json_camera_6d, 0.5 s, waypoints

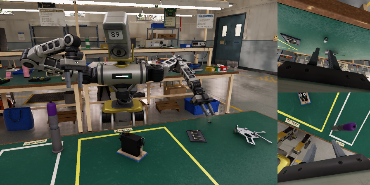R -307 -34 863, 4 100 4, -59 5 -81, 52. L 416 124 1062, 24 82 -53, 95 -9 29, 30. Base. Camera 1234, -1 -96 -28
{"right": {"position": [-0.307, -0.034, 0.863], "rotation": [0.810, -0.007, -0.586, -0.585, 0.054, -0.809], "gripper": 0.052}, "left": {"position": [0.416, 0.124, 1.062], "rotation": [-0.185, 0.569, 0.801, 0.954, -0.091, 0.285], "gripper": 0.030}, "base": [0.000, 0.000, 0.000]}

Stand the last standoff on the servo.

{"right": {"position": [-0.307, -0.034, 0.863], "rotation": [0.810, -0.007, -0.586, -0.585, 0.054, -0.809], "gripper": 0.052}, "left": {"position": [0.416, 0.163, 1.072], "rotation": [-0.121, 0.561, 0.819, 0.979, -0.066, 0.190], "gripper": 0.030}, "base": [0.000, 0.000, 0.000]}
